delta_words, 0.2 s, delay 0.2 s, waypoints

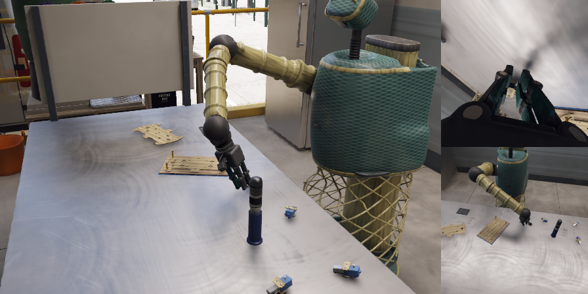R 72 704 1332, 39 91 11, -72 24 65, 17. Base. Camera 750, 0 39 92, 100 1 0

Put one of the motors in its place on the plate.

R left 5 up 38 away 9 tipaway 0 close 17
